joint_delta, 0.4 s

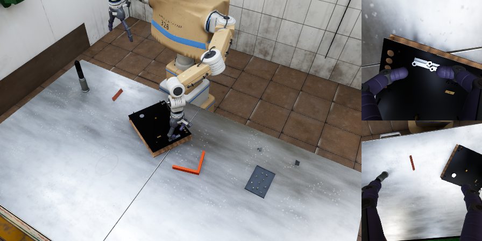R joints 151 -14 -138 62 -69 79 64, 400 -86 423, 0 0 -100, 0 100 0, 126, tips 0 -74 146, 0 74 147. L joints 94 29 -114 60 -71 13 -55, 486 351 66, 0 0 -100, 100 5 0, 40, tips 0 29 130, 0 -28 130. Torso joints 477. Base. Camera 1216 990 1270, -50 -43 -75, -64 77 0

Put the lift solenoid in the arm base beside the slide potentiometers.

Rt500500500i500500500 L532510509524469505506501t500500500i500501500
